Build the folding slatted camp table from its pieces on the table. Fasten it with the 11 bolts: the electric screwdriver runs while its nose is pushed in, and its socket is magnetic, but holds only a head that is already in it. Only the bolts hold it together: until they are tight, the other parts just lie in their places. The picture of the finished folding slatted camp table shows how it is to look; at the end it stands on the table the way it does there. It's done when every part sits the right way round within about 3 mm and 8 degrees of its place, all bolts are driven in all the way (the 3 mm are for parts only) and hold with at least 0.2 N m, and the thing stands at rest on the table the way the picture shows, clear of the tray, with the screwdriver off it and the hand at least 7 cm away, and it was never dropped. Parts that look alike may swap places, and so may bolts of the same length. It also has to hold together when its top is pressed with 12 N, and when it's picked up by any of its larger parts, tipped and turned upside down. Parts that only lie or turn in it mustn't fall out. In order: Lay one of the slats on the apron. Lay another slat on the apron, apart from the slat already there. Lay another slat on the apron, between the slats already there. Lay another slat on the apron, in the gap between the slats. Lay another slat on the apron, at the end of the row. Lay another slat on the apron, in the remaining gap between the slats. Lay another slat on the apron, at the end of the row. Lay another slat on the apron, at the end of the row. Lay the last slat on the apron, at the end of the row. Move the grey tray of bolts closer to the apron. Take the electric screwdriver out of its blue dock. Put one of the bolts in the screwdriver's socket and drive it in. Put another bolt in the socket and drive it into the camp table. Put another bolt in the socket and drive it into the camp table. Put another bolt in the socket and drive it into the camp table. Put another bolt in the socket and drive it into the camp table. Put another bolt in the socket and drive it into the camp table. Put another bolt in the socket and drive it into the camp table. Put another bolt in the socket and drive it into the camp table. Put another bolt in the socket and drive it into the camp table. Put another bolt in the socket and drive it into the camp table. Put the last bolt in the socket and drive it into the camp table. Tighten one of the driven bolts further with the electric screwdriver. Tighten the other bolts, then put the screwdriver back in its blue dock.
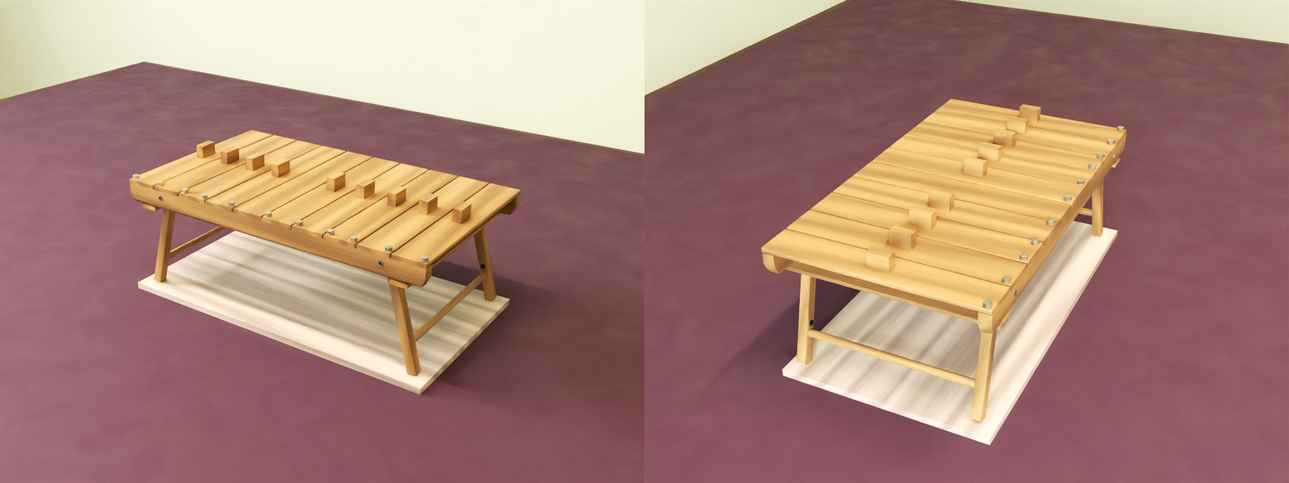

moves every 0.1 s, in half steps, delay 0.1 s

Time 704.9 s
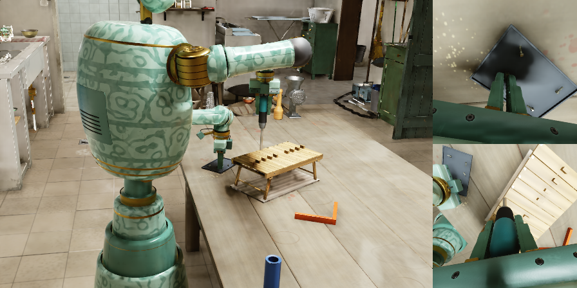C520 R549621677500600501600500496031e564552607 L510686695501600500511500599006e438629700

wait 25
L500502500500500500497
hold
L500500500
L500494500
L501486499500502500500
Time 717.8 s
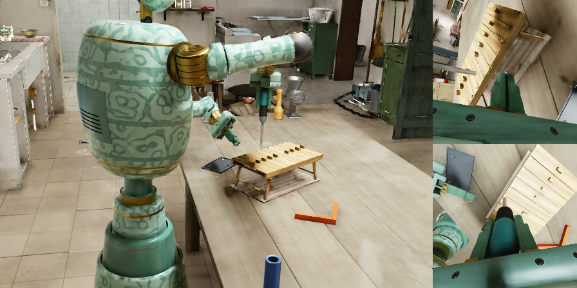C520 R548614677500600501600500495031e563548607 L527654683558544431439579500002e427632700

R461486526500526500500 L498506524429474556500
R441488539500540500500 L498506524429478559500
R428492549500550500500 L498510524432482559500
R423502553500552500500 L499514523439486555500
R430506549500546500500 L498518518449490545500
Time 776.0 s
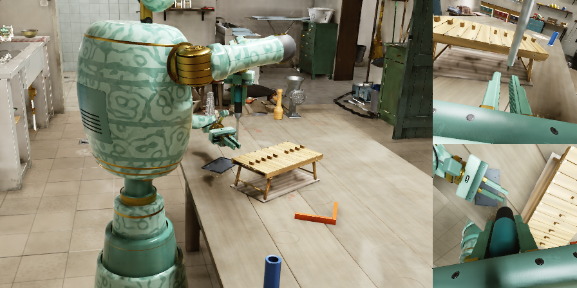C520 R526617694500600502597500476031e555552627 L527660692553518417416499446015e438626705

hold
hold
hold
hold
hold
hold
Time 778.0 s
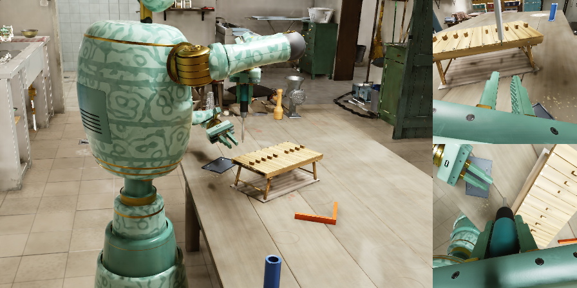C520 R532612681500600502599500485031e561549614 L524660694551528419416538460020e433628706

R519500436497488500500 L489504500564534437500
R513502455497490500500 L489504500563538438500
R506502475 L487506498564542440500
R503500492500498500500 L487506498561544443500
L486504500560548444500e493506490
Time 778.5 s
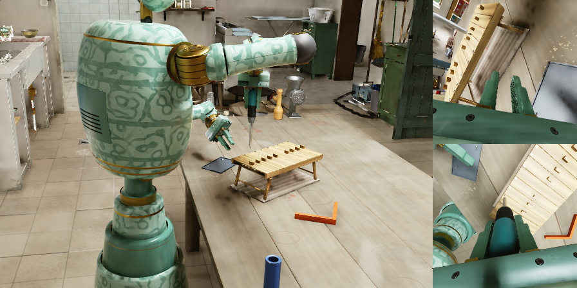C520 R537613666500600501600500496031e565548599 L520661694548548426452584524020e430630703

L484506501560552444500
L486506500558556448504
L487506501557558450500
L487504501555562451500
L484506501555566454500e497502500
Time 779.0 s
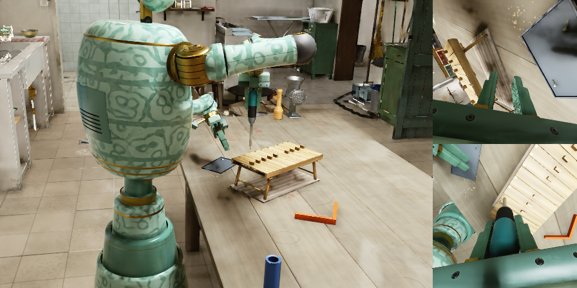C520 R538613666500600501600500496031e565548599 L517663694541565436518563575024e428631701

L486506502554568458500
L486506502552570459500
L486504502549572462500
L484506501548576466500e500498506
L484506501545578469504
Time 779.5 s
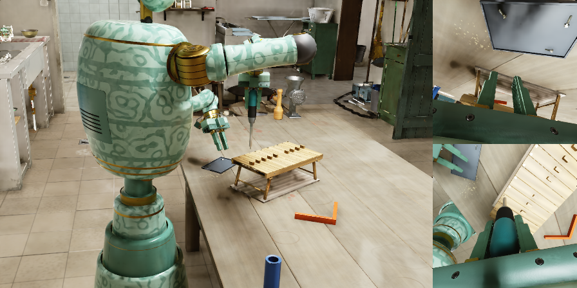C520 R538613666500600501600500496031e565548599 L513665695532580449580506560024e427631703

L483506502543582470500
L483508505542582474500
L484506507540584476500e502494511
L486504505539588480500
L486506502537588484500
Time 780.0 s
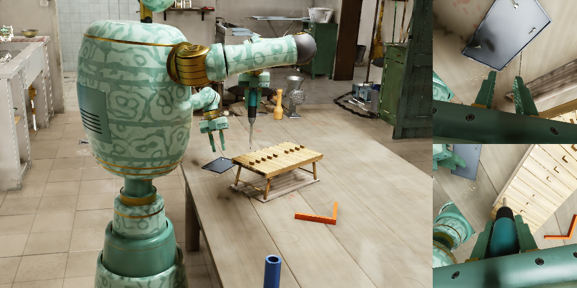C520 R537613666500600501600500496031e565548599 L508668696521591464595472484028e426630706

L486506502534588487500e507492513
L484506504531590490500
L484504504530590494504
L486504502527592497500e512490513
L486504502525590501500
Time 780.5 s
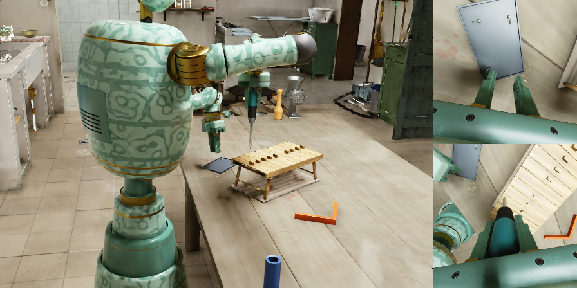C520 R537613666500600501600500496031e565548599 L505669697508598483545482413032e428627710

L487504501523584504500
L489506502517572503500
L490506501511550503500
L494504500506528503503
L499500499503512503500
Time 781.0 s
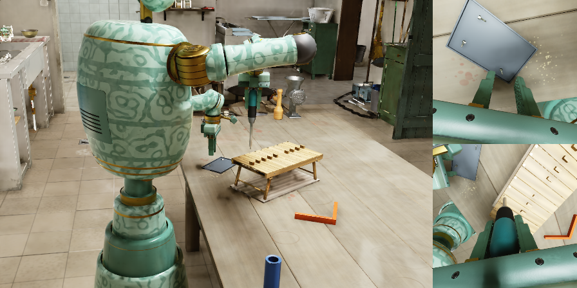C520 R537613666500600501600500496031e565548599 L502671698500600499478499403032e431625713

L499500499501502501495
L499498499500500500500
hold
L500498500500500500505
L500500500e499504493
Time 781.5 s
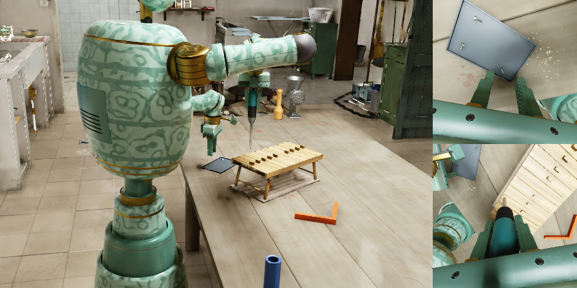C520 R537613666500600501600500496031e565548599 L502671698498600501472500404035e432624713

hold
hold
hold
hold
hold
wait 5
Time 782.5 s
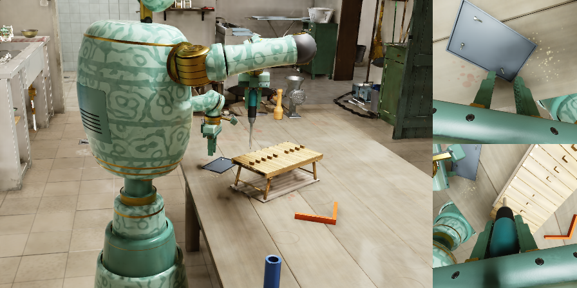C520 R538613666500600501600500496031e565548599 L502671698498600501472500404030e432625713

hold
hold
hold
hold
hold
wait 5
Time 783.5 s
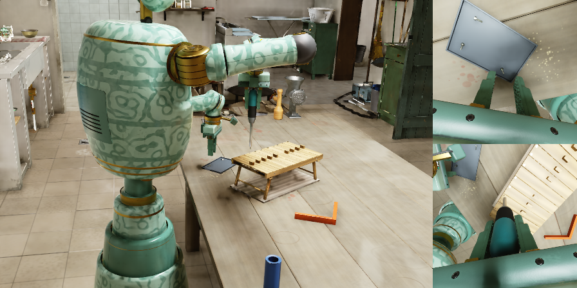C520 R538613666500600501600500496031e565548599 L502671698498600501472500404030e432625713

hold
hold
hold
hold
hold
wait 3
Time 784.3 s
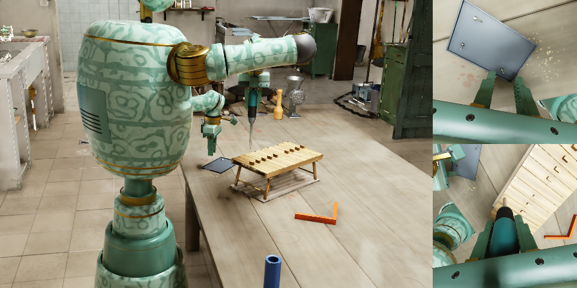C520 R537613666500600501600500496031e565548599 L502671698498600501472500404030e432625713

hold
hold
hold
hold
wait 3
L499500499500500500495
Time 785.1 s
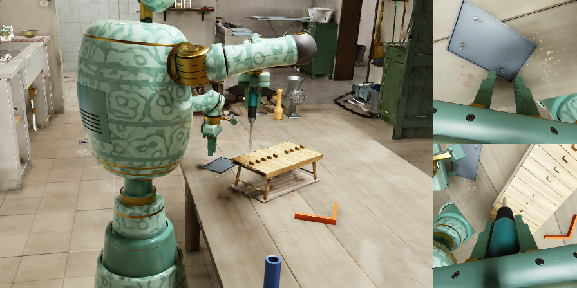C520 R538613666500600501600500496031e565548599 L502671698498600501472500404030e432625713

L496510501499502499500
L494522503499504499495
L491538503500506500500
L490548501500506500495
L493548501501504499500
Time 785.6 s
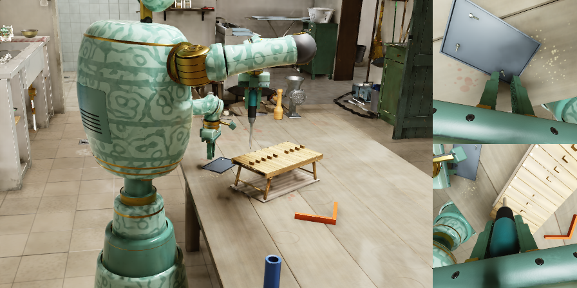C520 R537613666500600501600500496031e565548599 L500677698498600500469500405015e430626712

L497540503501502499500
L499526501
L499514499
L499506499
hold
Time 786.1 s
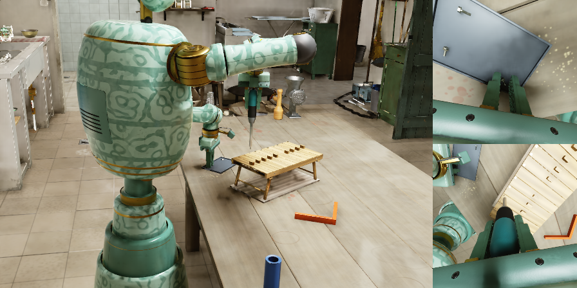C520 R538613666500600501600500496031e565548599 L500685699499600501468500405015e428627711

hold
L500498500500500500496
hold
L500498500500500500497
hold
L499498499500500500497
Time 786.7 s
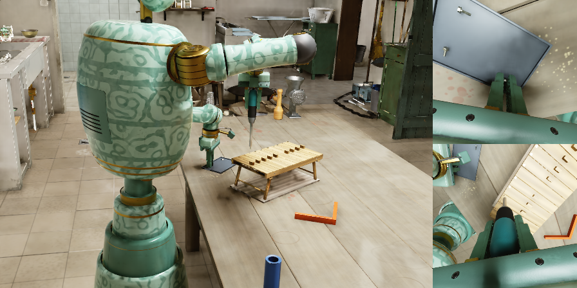C520 R538613666500600501600500496031e565548599 L500685699499600501468500405007e428627711

hold
hold
L500494500500500500505
L503488500
L508486500
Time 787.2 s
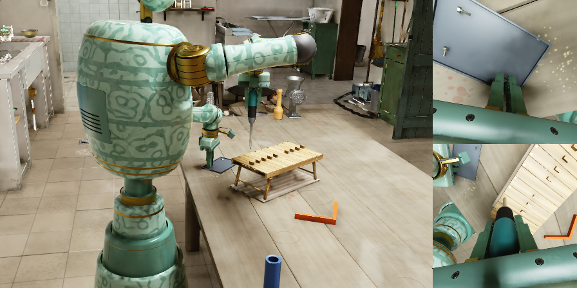C520 R537613666500600501600500496031e565548599 L500685699499600501468500405006e428627711

L513490496
L514498495
L514508495
L509512497
L504510496499500499515
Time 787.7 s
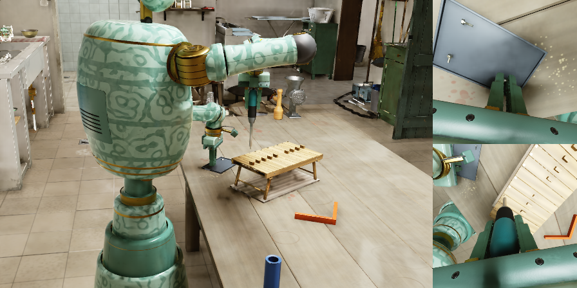C520 R538613666500600501600500496031e565548599 L503684698498600501468500405006e432626710

L500506497500502497509
hold
L499498501500500500500
L500496500
L501484499500498500500
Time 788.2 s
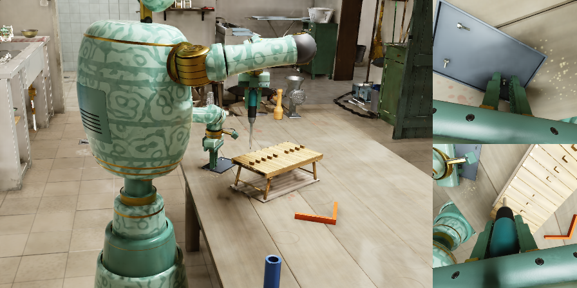C520 R537613666500600501600500496031e565548599 L504685698499600501467500406015e432626710

L500470497500494500509
L503450500500482500500e506498497
L510438502500470500510
L511448500500468500500
L508466500501472501500
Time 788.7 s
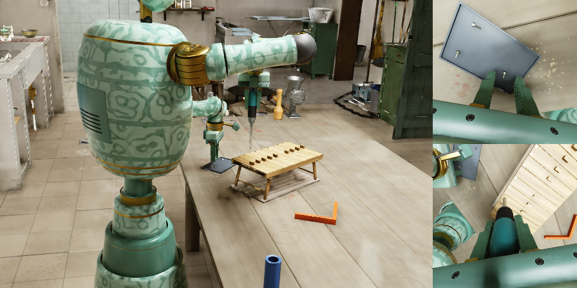C520 R537613666500600501600500496031e565548599 L505674698500600500482500402030e434625710

L503486500501482501500
hold
L499498499
hold
hold
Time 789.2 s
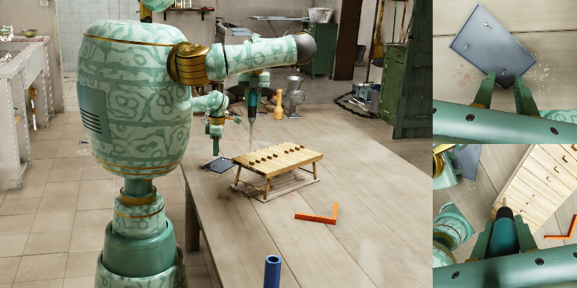C520 R537613666500600501600500496031e565548599 L506671698499600501493501400030e435625709

hold
hold
hold
hold
hold
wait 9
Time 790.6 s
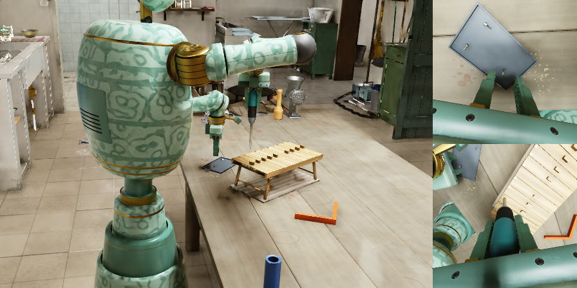C520 R538613666500600501600500496031e565548599 L506671698499600501493501400030e435625709

hold
hold
hold
hold
hold
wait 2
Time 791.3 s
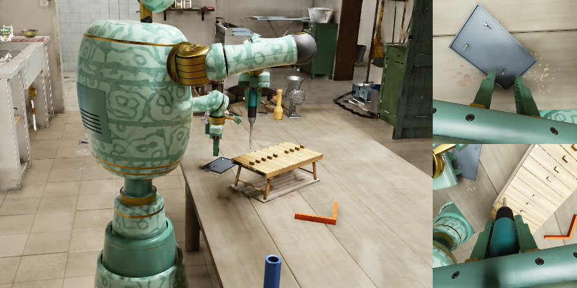C520 R538613666500600501600500496031e565548599 L506671698499600501493501400030e435625709

hold
hold
hold
hold
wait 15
L500500500500502500495
